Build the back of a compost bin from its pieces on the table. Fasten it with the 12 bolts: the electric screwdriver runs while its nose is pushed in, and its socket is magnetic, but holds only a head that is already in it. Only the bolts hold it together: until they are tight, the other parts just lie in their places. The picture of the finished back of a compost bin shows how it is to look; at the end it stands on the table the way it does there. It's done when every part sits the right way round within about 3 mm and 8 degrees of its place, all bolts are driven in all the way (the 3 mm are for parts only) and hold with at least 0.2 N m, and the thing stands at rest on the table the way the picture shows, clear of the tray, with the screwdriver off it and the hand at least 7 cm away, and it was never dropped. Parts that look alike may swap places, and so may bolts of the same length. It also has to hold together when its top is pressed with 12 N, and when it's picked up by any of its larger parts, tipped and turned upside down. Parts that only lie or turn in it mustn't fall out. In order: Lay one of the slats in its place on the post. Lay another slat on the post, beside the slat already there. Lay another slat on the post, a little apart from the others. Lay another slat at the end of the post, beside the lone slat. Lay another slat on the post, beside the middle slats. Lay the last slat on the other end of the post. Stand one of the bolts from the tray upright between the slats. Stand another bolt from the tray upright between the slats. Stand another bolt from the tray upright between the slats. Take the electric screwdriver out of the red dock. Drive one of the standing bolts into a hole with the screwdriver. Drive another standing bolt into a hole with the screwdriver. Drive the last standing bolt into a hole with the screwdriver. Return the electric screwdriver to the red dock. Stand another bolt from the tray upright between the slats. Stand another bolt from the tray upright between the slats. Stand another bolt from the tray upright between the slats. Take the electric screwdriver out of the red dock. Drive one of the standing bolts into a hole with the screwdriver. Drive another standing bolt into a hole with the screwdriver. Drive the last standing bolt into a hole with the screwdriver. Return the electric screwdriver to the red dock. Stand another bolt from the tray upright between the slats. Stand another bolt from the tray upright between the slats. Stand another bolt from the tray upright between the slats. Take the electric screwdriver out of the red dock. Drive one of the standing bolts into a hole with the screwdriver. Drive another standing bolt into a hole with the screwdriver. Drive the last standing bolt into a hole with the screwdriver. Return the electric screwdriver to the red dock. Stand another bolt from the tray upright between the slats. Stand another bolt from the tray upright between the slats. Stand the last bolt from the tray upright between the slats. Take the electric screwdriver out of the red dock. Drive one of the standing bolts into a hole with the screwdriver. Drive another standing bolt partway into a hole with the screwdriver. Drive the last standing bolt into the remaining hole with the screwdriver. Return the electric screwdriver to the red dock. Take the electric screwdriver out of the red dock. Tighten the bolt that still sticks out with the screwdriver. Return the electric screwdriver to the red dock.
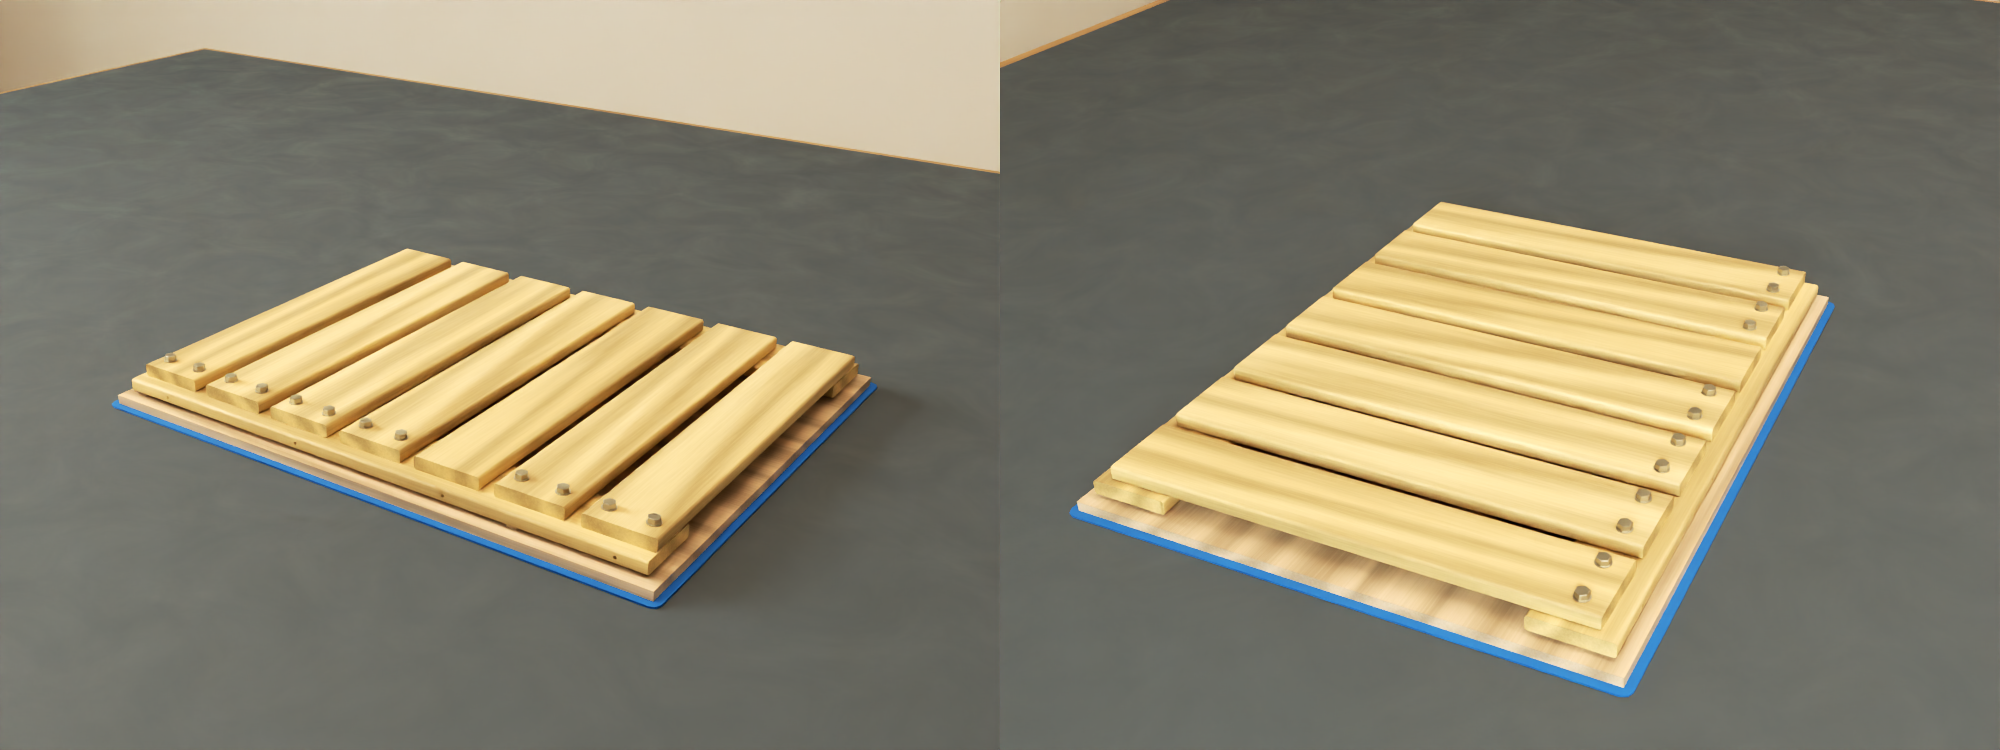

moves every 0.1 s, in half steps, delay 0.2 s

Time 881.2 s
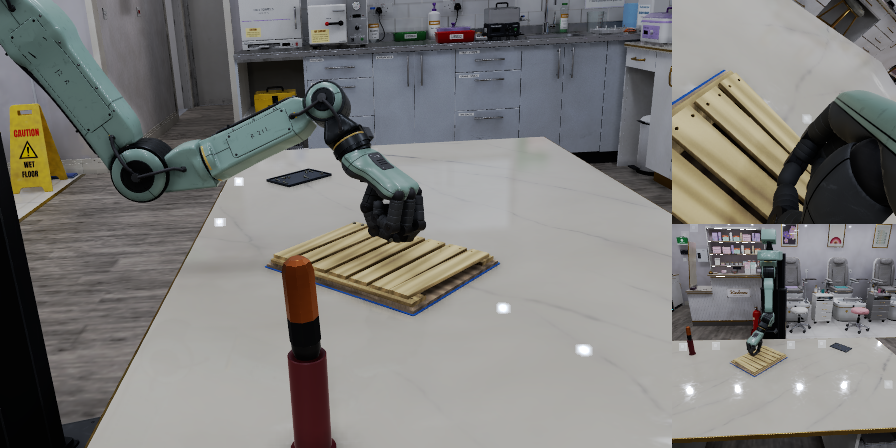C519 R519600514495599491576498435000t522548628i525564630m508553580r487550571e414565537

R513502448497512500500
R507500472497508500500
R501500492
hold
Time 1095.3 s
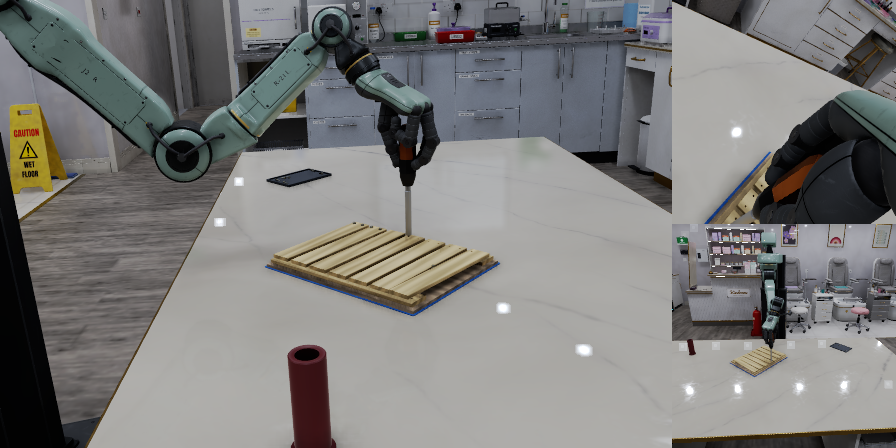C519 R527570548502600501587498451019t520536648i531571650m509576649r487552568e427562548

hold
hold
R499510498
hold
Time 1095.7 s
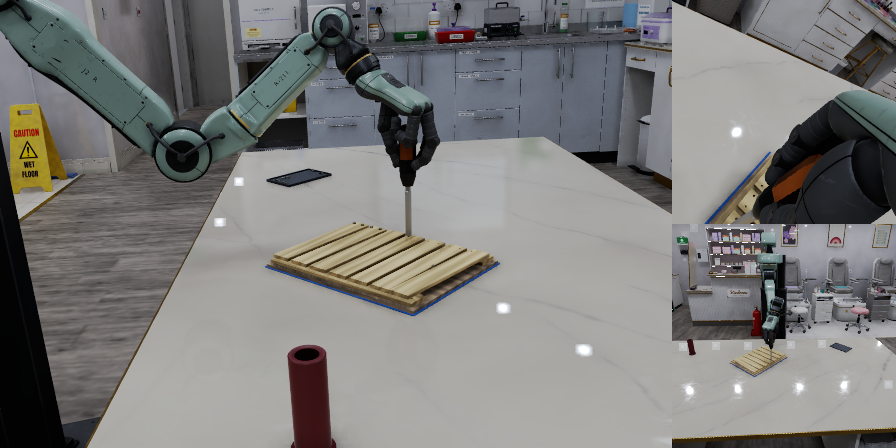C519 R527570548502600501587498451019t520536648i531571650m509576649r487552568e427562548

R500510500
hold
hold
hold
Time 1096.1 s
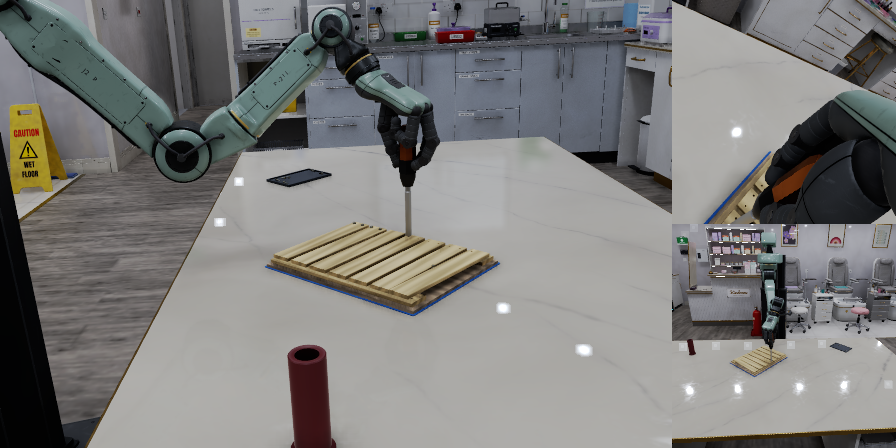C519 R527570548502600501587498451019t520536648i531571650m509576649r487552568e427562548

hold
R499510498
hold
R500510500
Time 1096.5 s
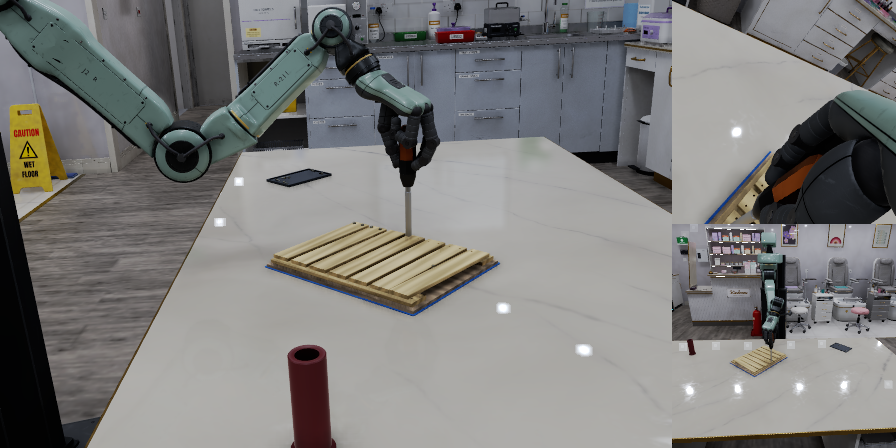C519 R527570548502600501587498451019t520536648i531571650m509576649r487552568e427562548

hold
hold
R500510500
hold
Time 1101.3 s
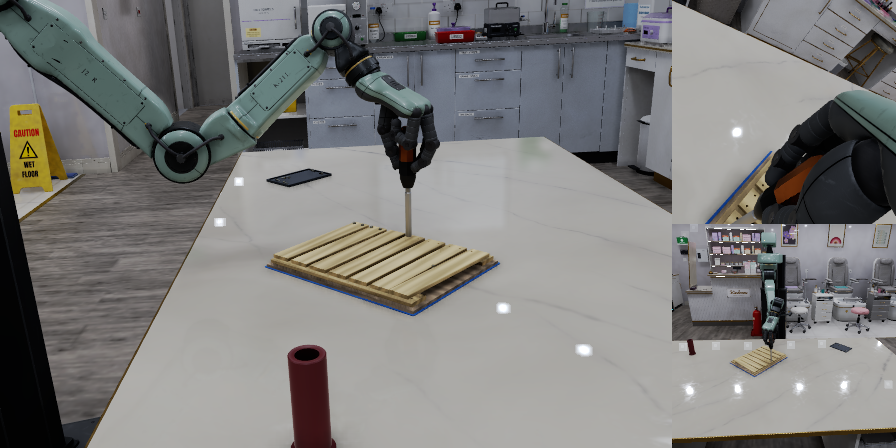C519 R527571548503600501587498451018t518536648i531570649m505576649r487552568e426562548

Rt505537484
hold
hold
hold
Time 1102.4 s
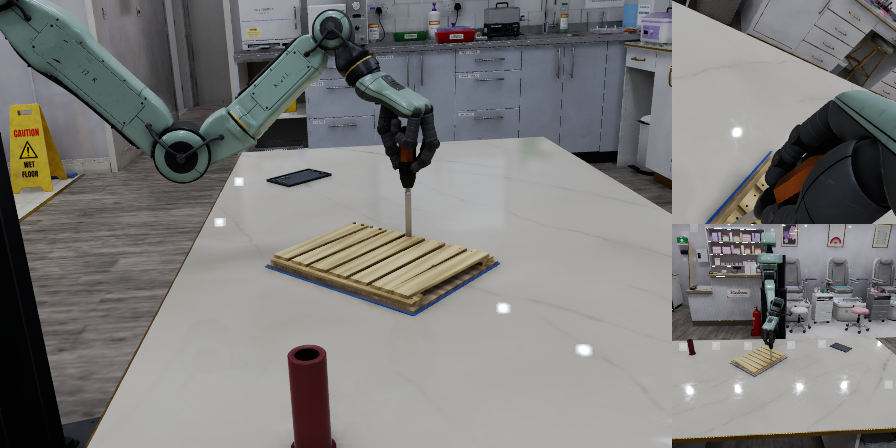C519 R527571548502600501587498451018t518536648i531571649m505576649r487552568e426562548

R500476500
R500464500
R498468497
R500478487
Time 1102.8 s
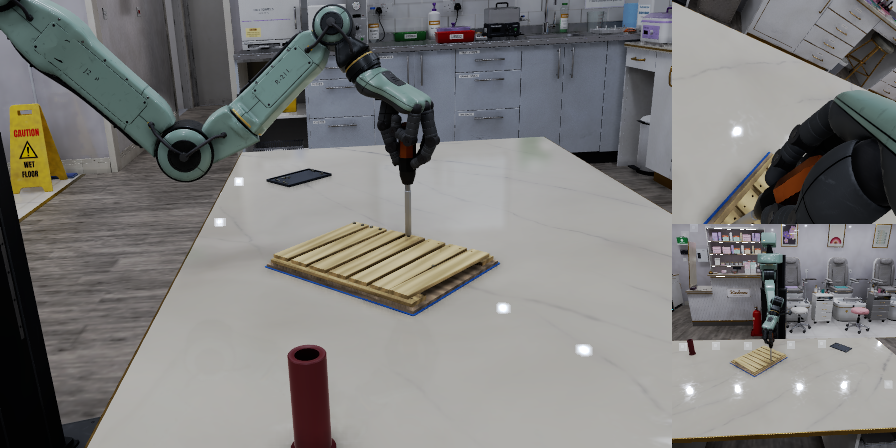C519 R527567548502600501587499451018t519536648i531571649m505576649r487552568e429560548

R508486471
R515492453
R520496434i496482492
R521498421
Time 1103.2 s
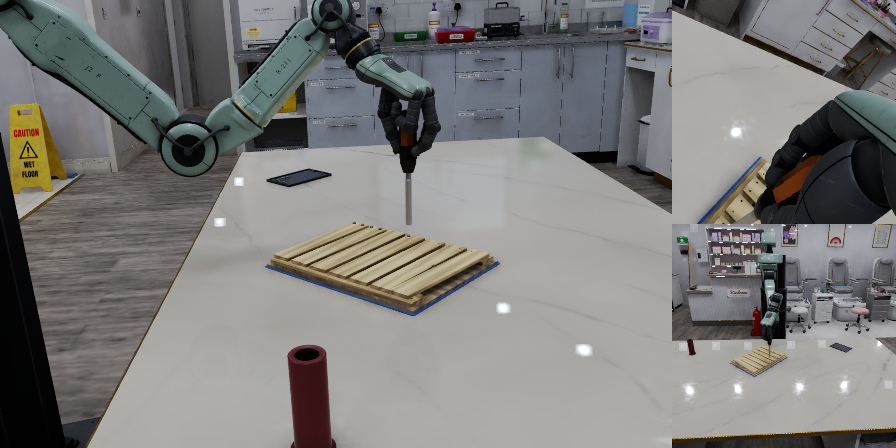C519 R528563544502600501587499451018t519536648i531571649m505576649r487552568e431558546

R520496417
R520496417502500499500t503538485i498481493
R521498419
R520502424500500500500t502538484
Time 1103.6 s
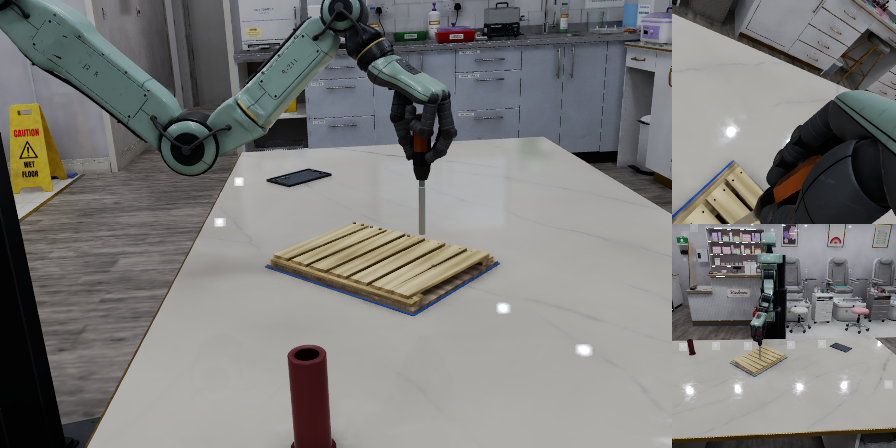C519 R533562526502600501587499451018t520536648i529572649m505575649r487552568e434556536

R517506439
R511510459
R504514479i496482492
R499514496
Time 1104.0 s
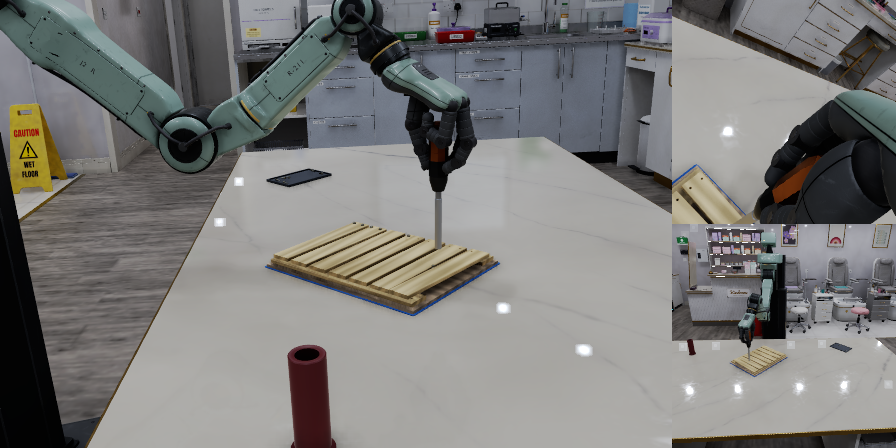C519 R537564511501600502587500451018t519536648i531570650m505576649r487552568e436553529

R498508501
hold
hold
hold
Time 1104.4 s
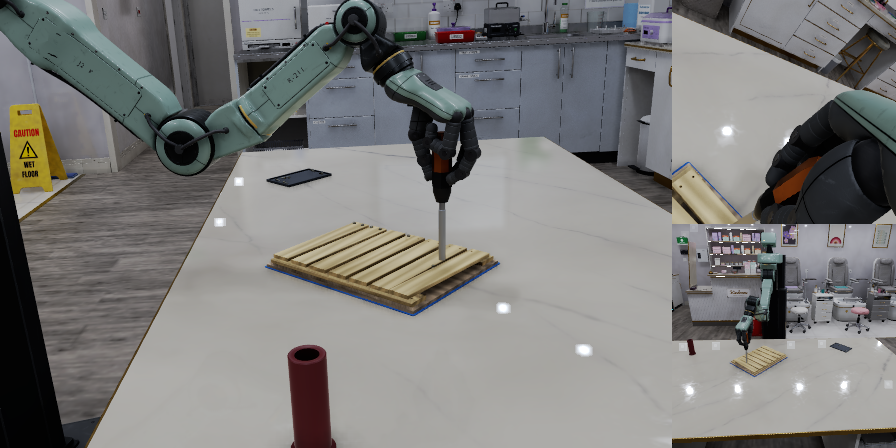C519 R537566510501600502587500451018t519536648i530570650m505575649r487552568e435554529

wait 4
Rt502538484
hold
hold
hold
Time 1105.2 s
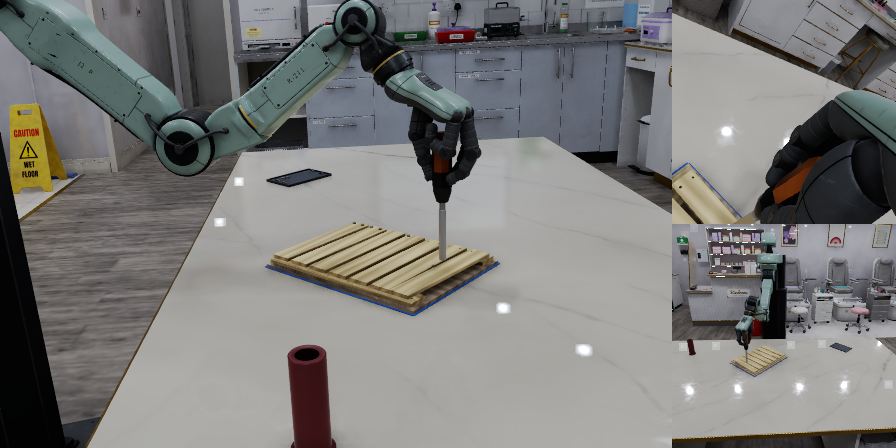C519 R537566510502600502587499451018t518536648i530570649m505576649r487552568e435554529

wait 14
R500502500
R500510503
R500514503
R501512502
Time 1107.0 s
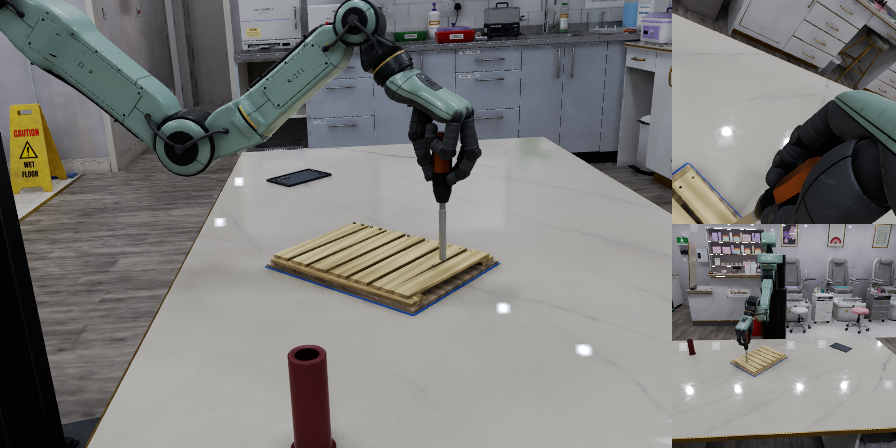C519 R537567510502600502587499451018t518536648i530570649m505576649r487552568e434555529

R501508502m502478489
hold
Rt502539484
R499500498t503539484m498480491
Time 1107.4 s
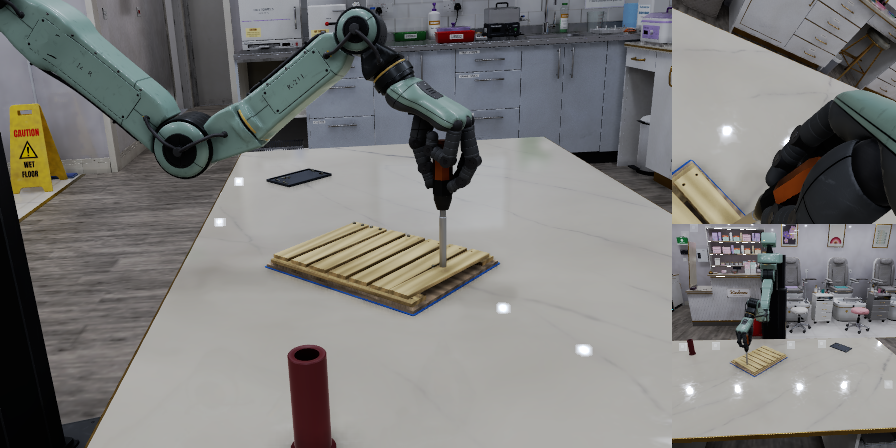C519 R538570510502600502587499451019t518535648i530570649m508576649r487552568e434555529

Ri497483493
Rt506539484
Rm497478490
hold
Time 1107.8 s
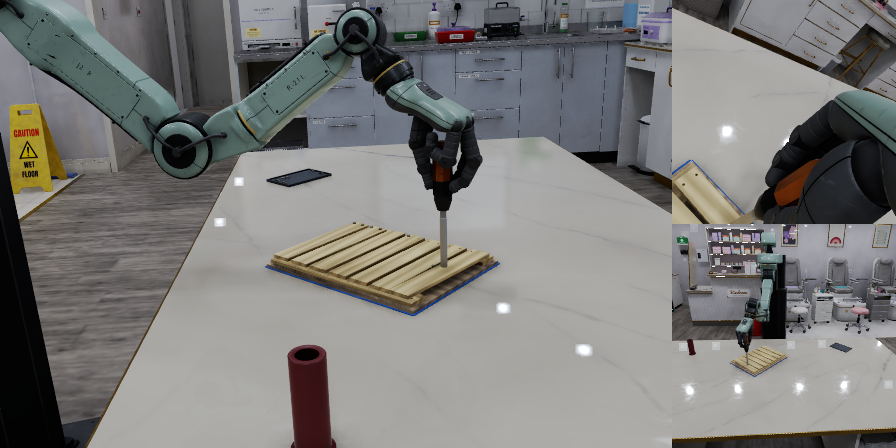C519 R538570510502600502587499451019t516536648i530569649m510577649r487552568e433555529

Rt507539484
Rm499477489
hold
hold
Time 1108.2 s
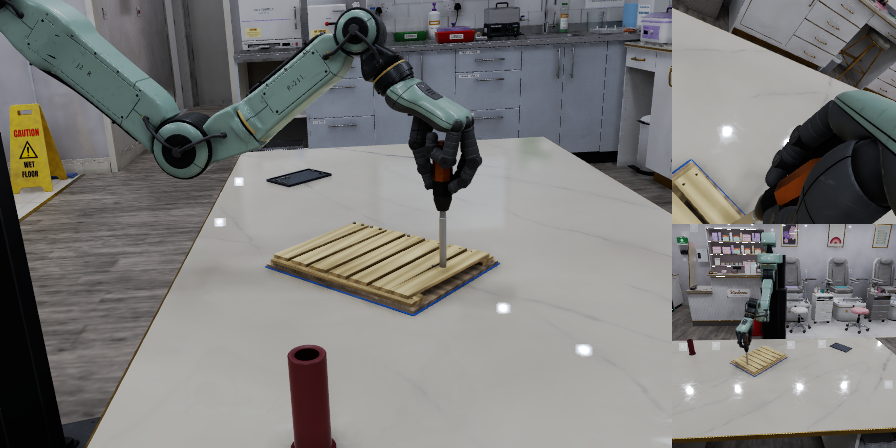C519 R538570510502600502587499451019t517536648i530570649m508577649r487552568e433555529

Rm499478490
hold
hold
Rm498479490
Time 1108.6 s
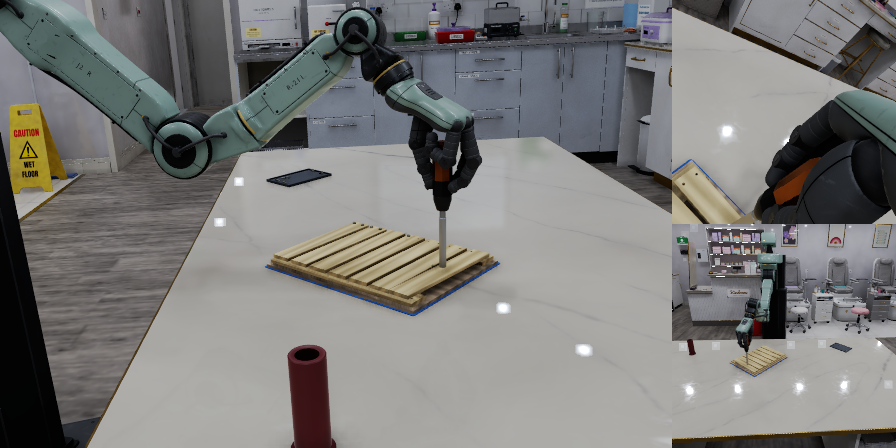C519 R537570510502600502587499451019t518535648i530570649m509576649r487552568e433555529

Rt506539483
hold
hold
Rt507539484
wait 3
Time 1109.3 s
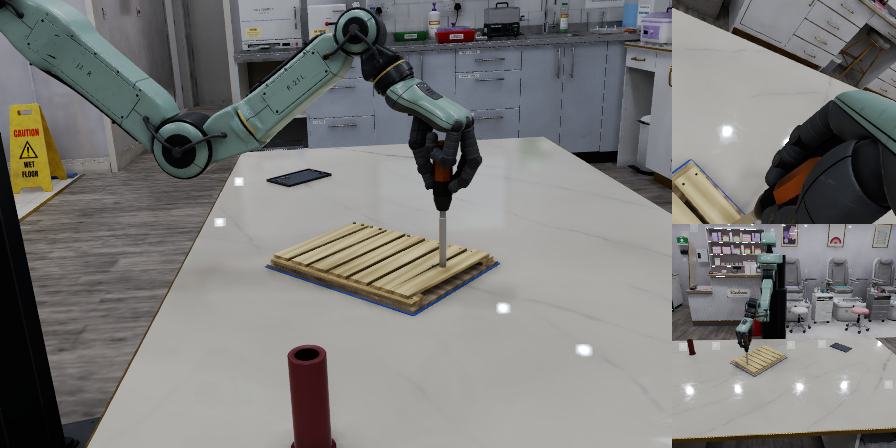C519 R537570510502600502587499451019t518536648i530570649m510576649r487552568e433555529

hold
hold
hold
hold
hold
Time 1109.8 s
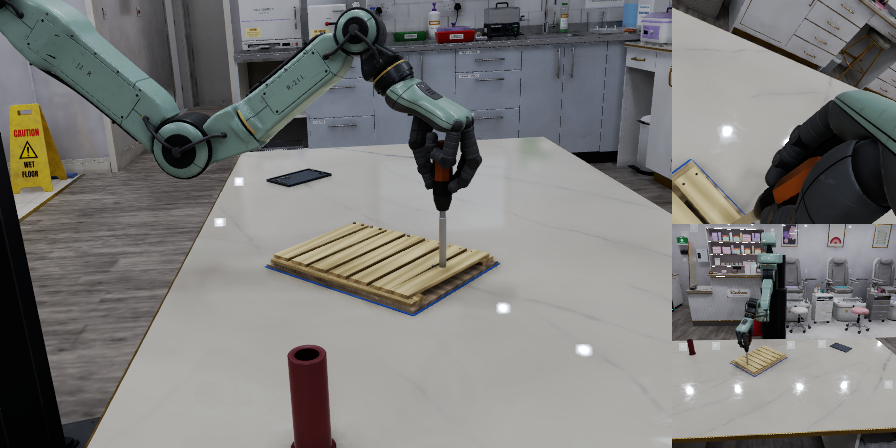C519 R537570510502600502587499451019t519536648i530570649m510576649r487552568e433555529

hold
R498500504t507539483
R495498506
R490496507
R489496508
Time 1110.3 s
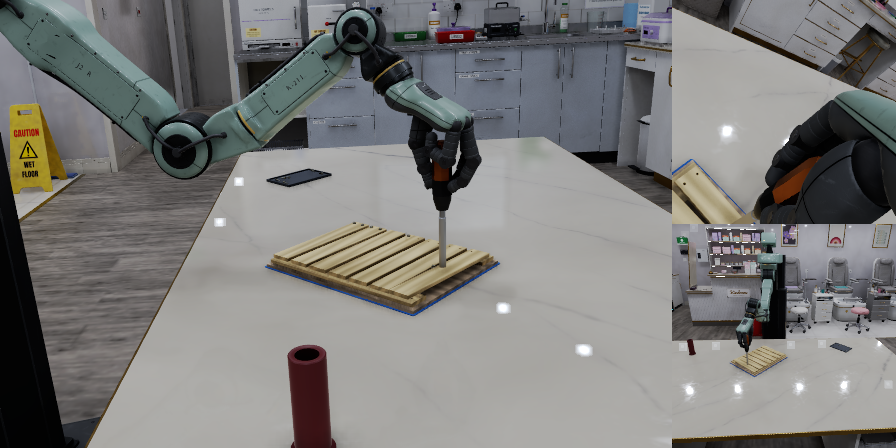C519 R537570511502600502587499451019t520535648i530571650m509576649r487552568e433556530

R488496504t504539483
R489496498
R490496493
R490498490
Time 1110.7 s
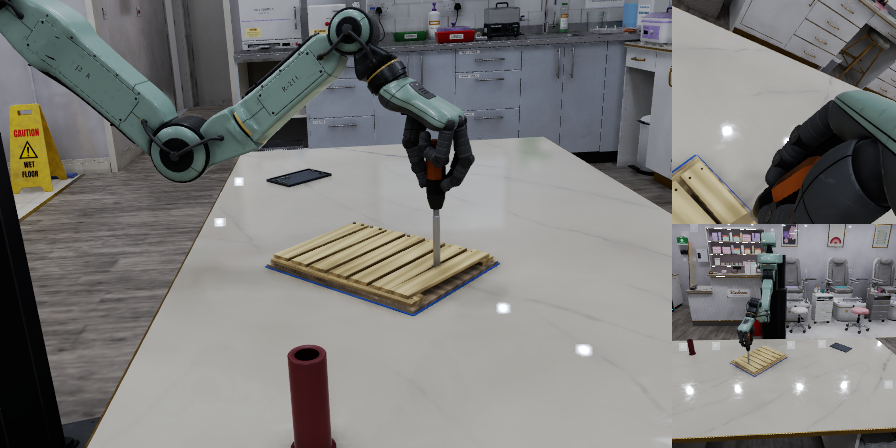C519 R534570512502600501587499451019t521535648i530571650m509575649r487552568e432557530

R490498490
R492498489
R492498489
R489498488
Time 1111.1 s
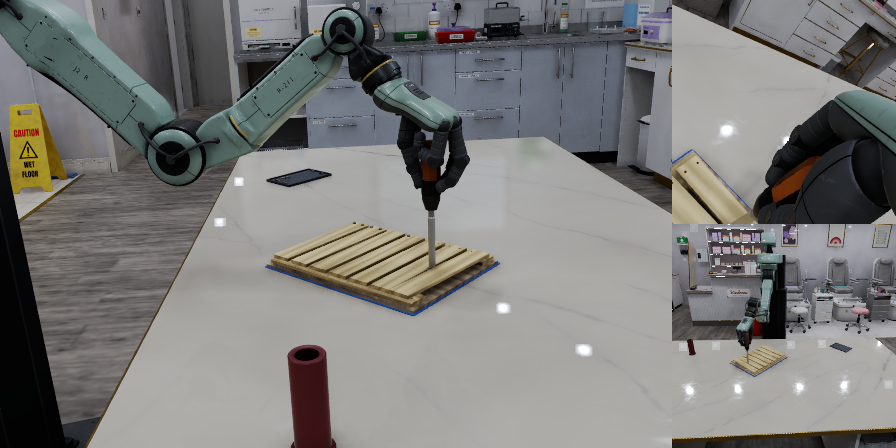C519 R532569509502600502587499452019t521535648i530571650m509575649r487552568e430558529

R489498488
R490498490
R490498490
R488498491
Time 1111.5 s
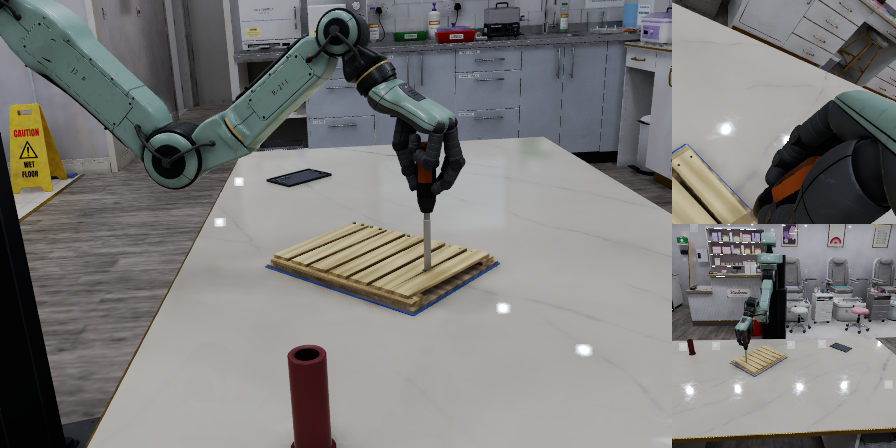C519 R530570507502600502587499451019t521535648i530571650m509575649r487552568e429559528

R488498491
R490498490t503539483i497482493
R493494490
R496490495
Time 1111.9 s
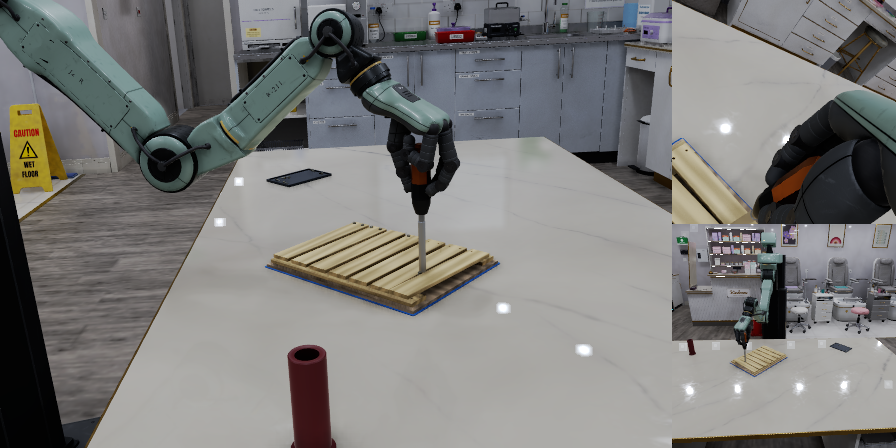C519 R528570505502600502587499451019t521535648i530571650m509575649r487552568e428560527

R499482496
R498476491
R498472487
R497470482
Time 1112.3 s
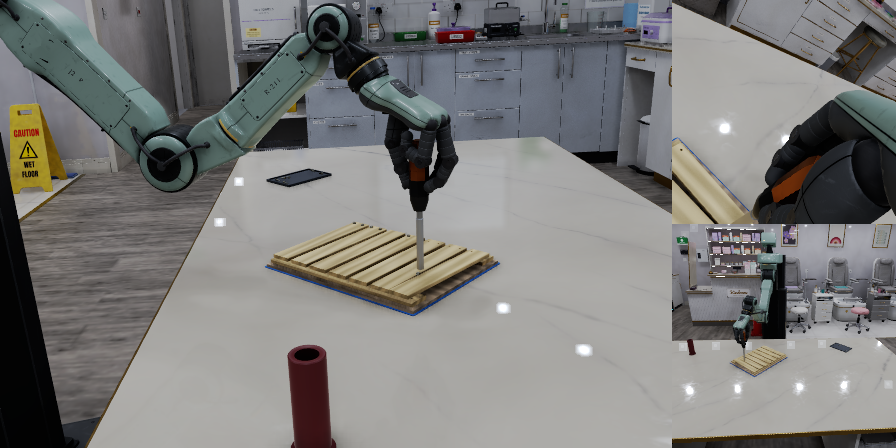C519 R527566503502600502587499451019t521536648i531571650m509576649r487552568e429559526

R499476486
R500488493
hold
hold
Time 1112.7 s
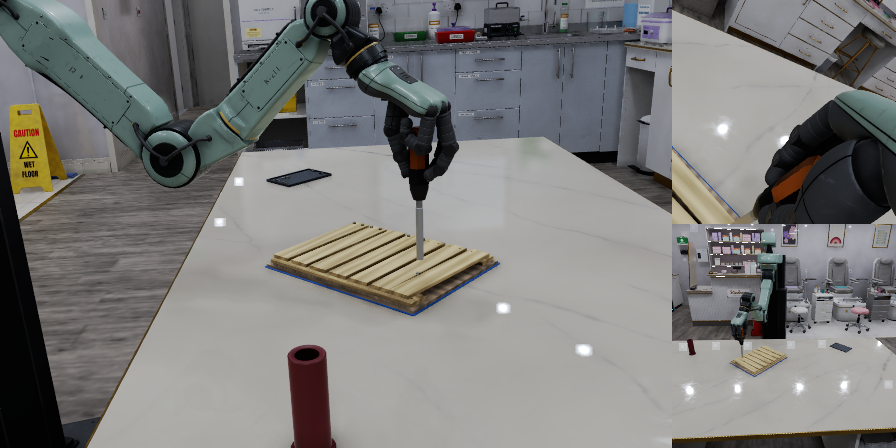C519 R527562501502600502587499452019t521536648i531571650m509576649r487552568e430557524

hold
hold
hold
Rt503539483
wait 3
Ri497483493
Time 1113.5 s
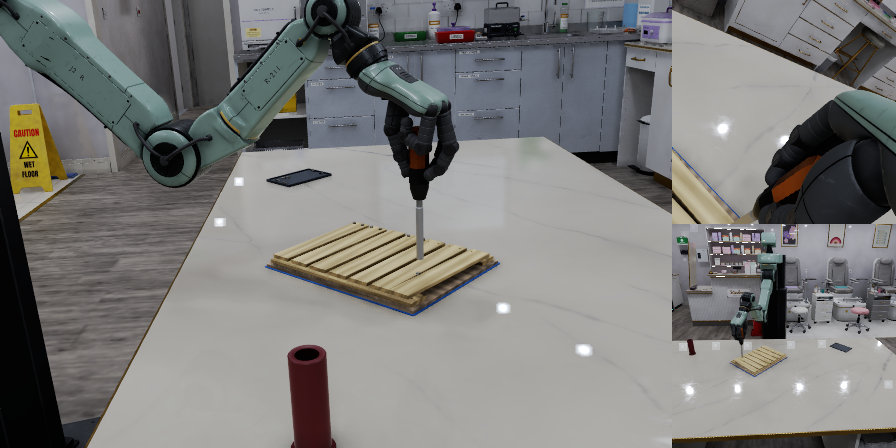C519 R527562501502600502587499451019t521536648i531571650m509576649r487552568e430557524

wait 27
Rt502539483
hold
hold
R498502501t503539483
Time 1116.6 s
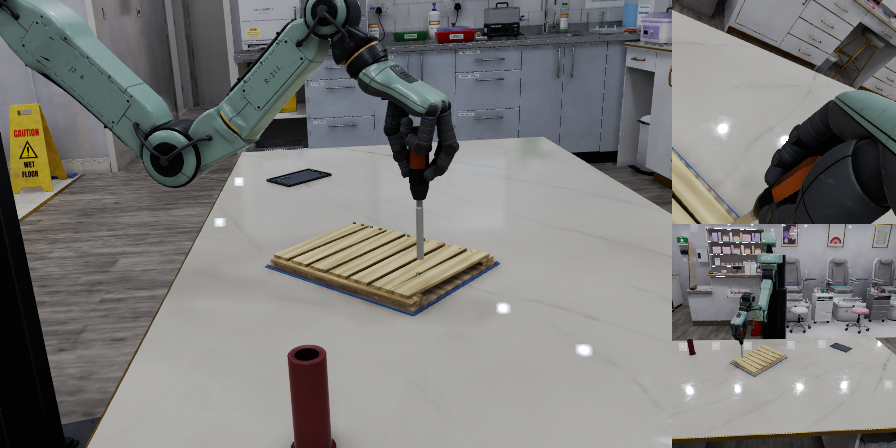C519 R527562501502600502587499451019t520536648i531571650m509576649r487552568e430557524

R496512508
R492520513t504539483m497479490
R492520513
R496516508
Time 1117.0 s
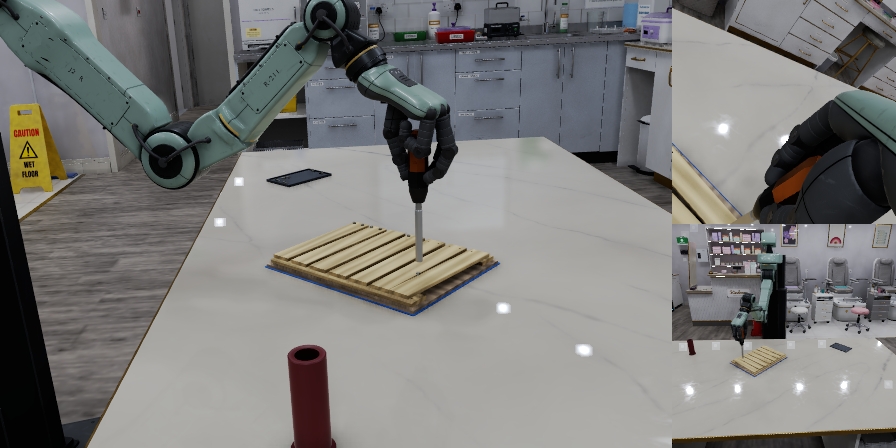C519 R526565502502600502587499451019t520536648i531571650m509576649r487552568e429559525

R498512504m500479490
R498508501
hold
R500500500
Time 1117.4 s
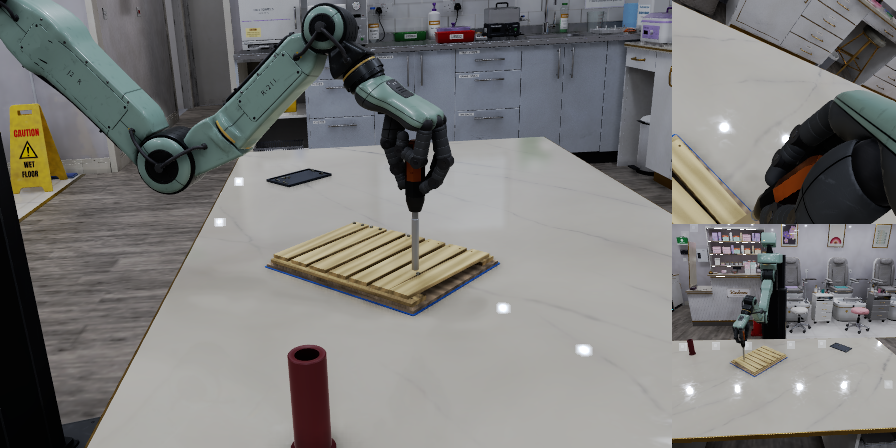C519 R526568503502600502587499451018t520536648i531571650m508576649r487552568e427561526

hold
hold
R499498498
hold
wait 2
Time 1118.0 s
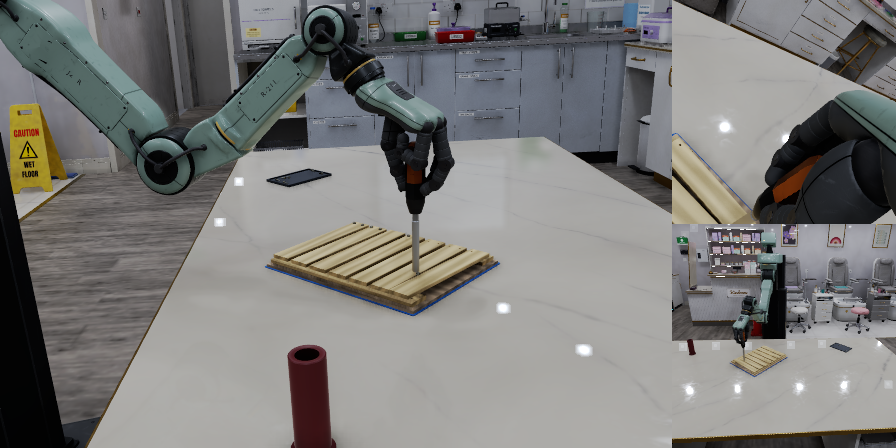C519 R526568503502600502587499451018t520536648i531571650m508576649r487552568e427561526

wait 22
R501498502
hold
R503498500
hold
hold
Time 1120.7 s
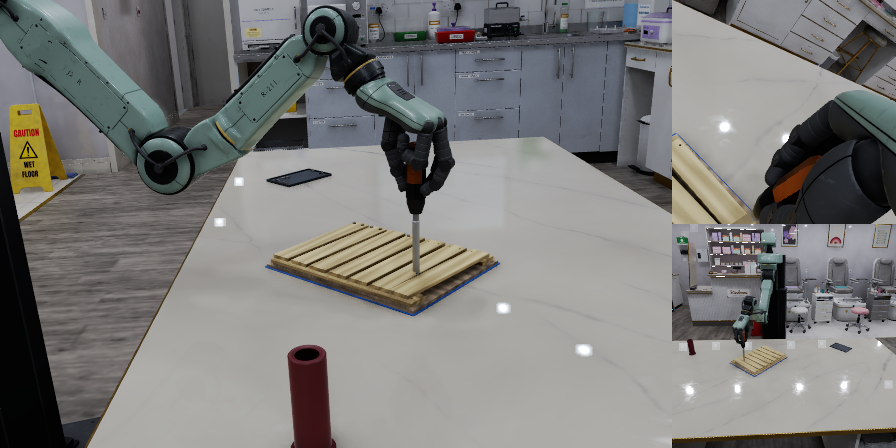C519 R526568503502600502587499451018t520536648i531571650m508576649r487552568e427561526

Ri497484494
hold
hold
hold
hold
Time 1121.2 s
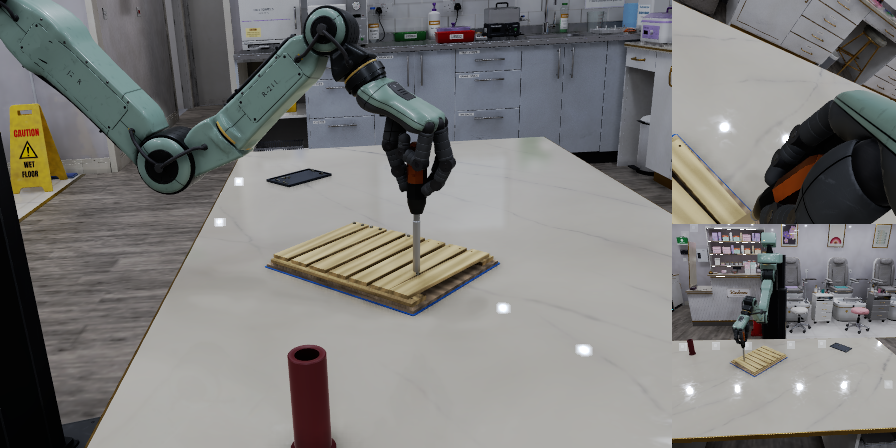C519 R526568503502600502587499451018t520536648i531571650m508576649r487552568e427561526

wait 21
R501498502
hold
R502498499
hold
hold
hold
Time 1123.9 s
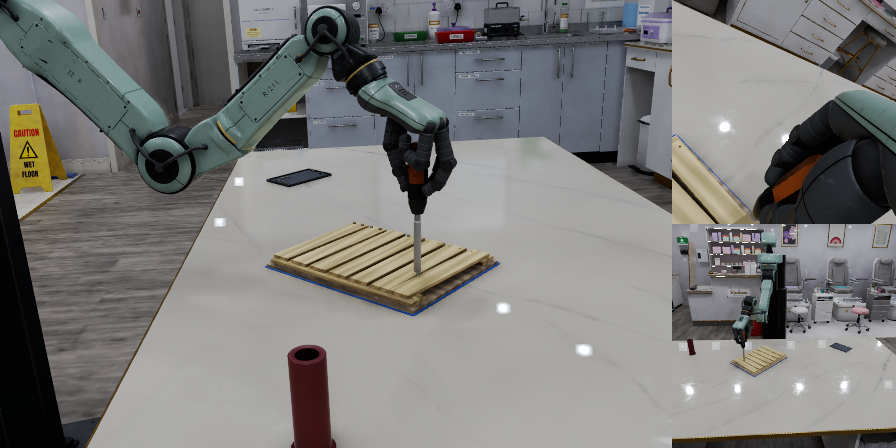C519 R527569503502600502587499451018t520536648i531571650m508576649r487552568e427560526

R500498500
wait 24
R500502500
R500506500e502512499
R498506501
hold
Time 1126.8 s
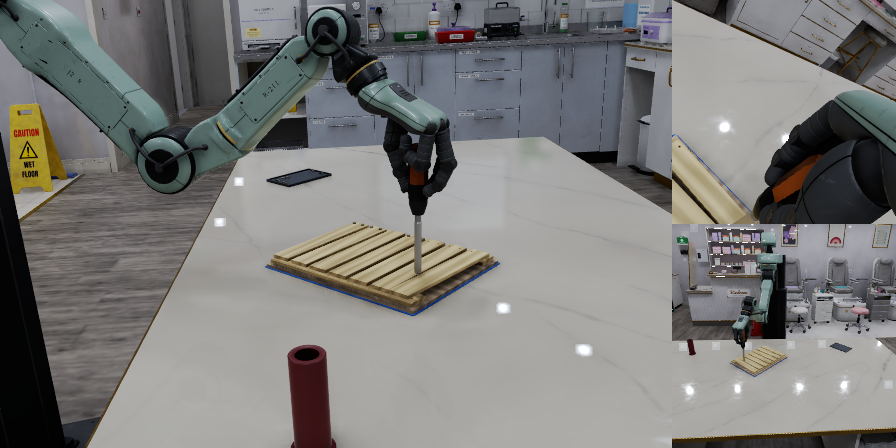C519 R527570503502600502587499451018t520536648i531571650m508576649r487552568e428561526

hold
hold
hold
hold
hold
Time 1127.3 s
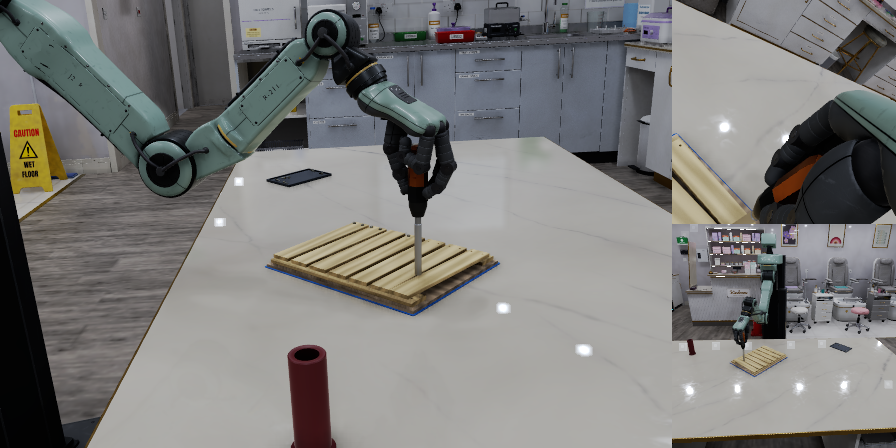C519 R527570503502600501587499451018t520536648i531571650m508576649r487552568e428562526

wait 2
R500502500t504539483
hold
R499504498
R500506500
R500506500
R500506500
R500508500
hold
R500508500
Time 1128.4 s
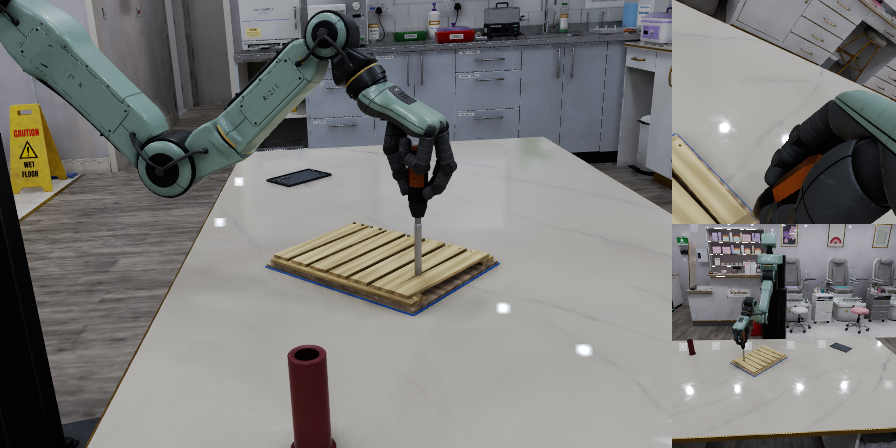C519 R527570503502600501587499451018t520536648i531571650m508576649r487552568e427562526

hold
R500510500
hold
hold
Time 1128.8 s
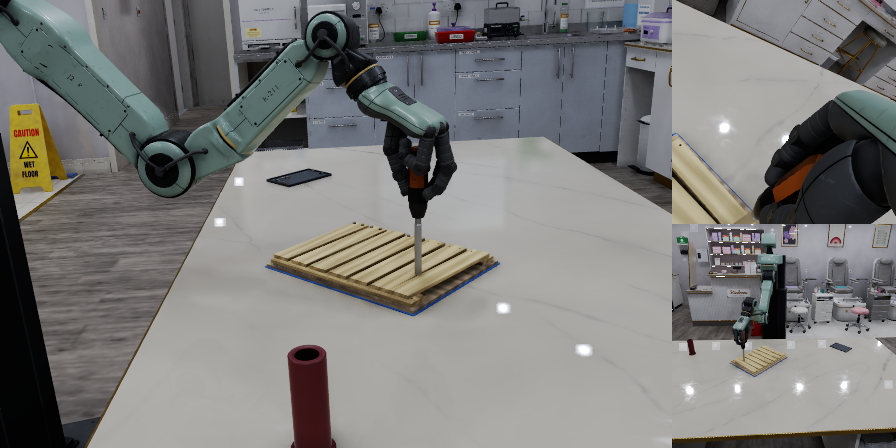C519 R527570503502600501587499451018t520536648i531571650m509576649r487552568e427562526

hold
hold
R500506500
R501502502
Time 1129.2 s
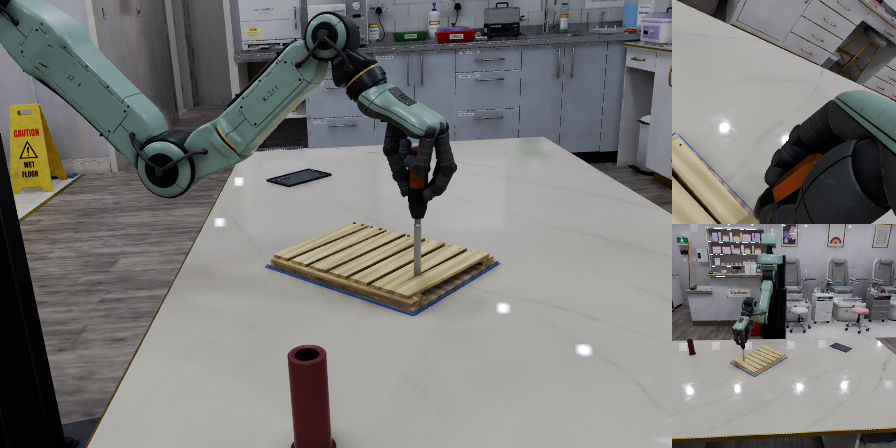C519 R527570503502600501587499451018t520536648i531571650m509576649r487552568e427562526

R502496503
R504496505
R506494508
R506488508
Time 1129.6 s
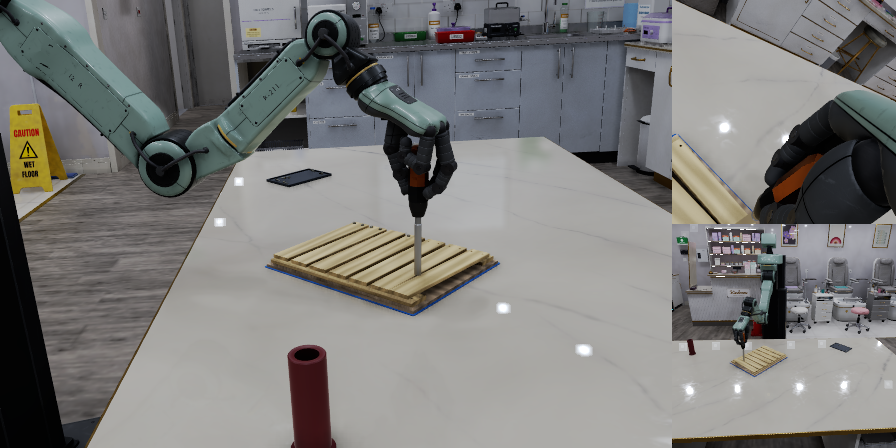C519 R527570503502600501587499451018t520536648i531571650m509576649r487552568e428562526

R504482505
R501474502
R502470499
R504474492
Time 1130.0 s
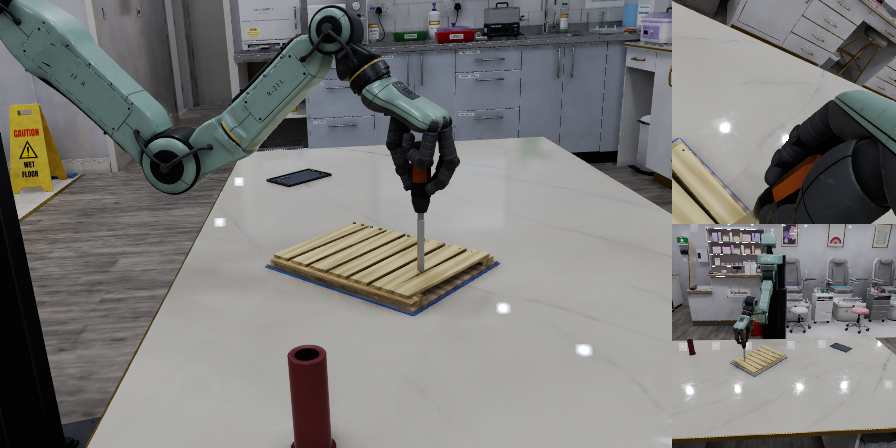C519 R528567505501600501587499451018t520536648i531571650m509576649r487552568e430560526

R506480485
R504488489
hold
hold
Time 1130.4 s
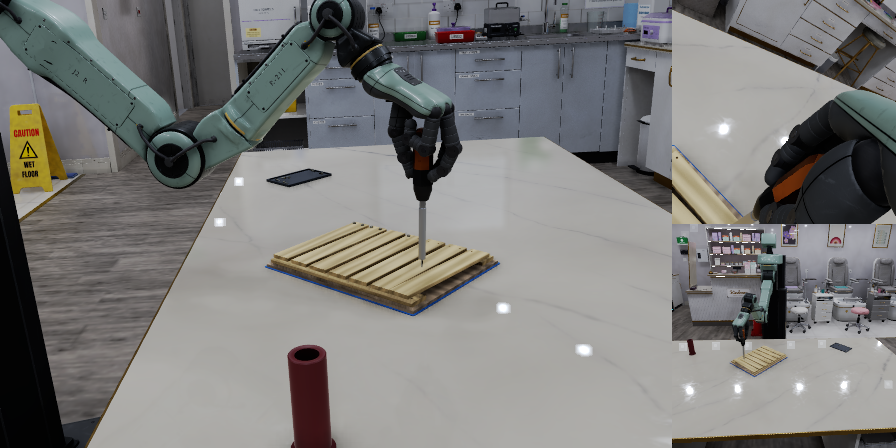C519 R529563503502600502587499451018t520536648i531571650m509576649r487552568e432558525

hold
hold
hold
hold
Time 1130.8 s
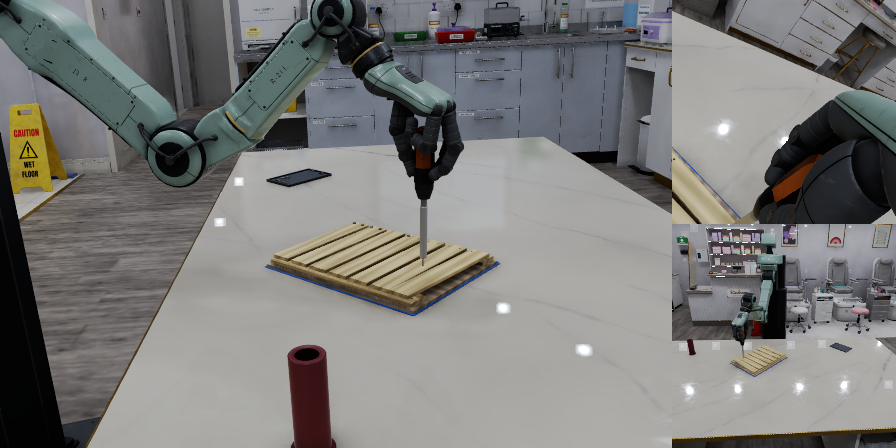C519 R529563503502600502587499451018t520536648i531571650m509576649r487552568e432558525

hold
hold
hold
hold
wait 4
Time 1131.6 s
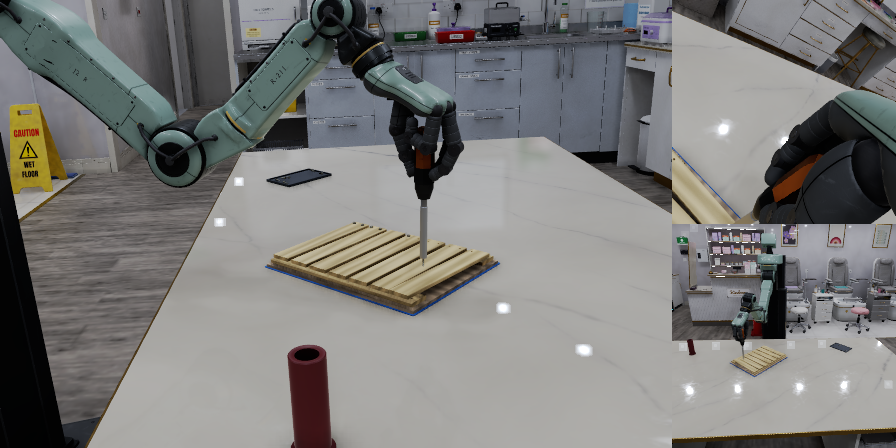C519 R529563503502600502587499451018t520536648i531571650m509576649r487552568e432558525

hold
hold
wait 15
R499498508
R501498524
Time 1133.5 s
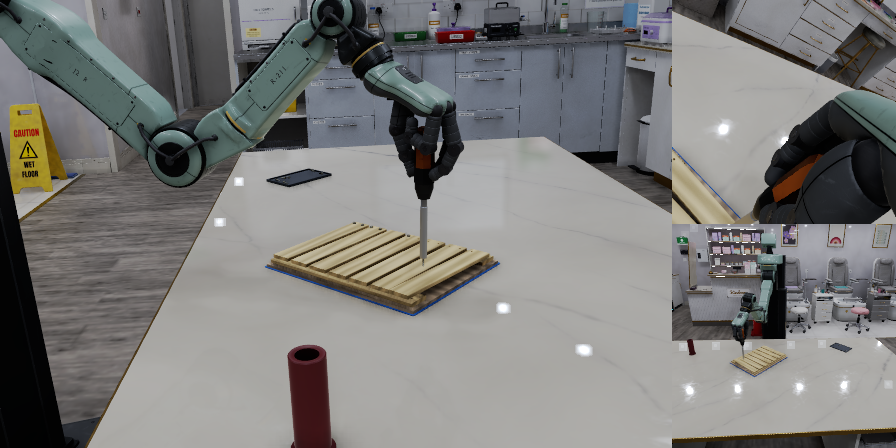C519 R529563503502600502587499451018t520536648i531571650m509576649r487552568e432558525

R502496546
R501494564
R501496577
R501496580502500499500
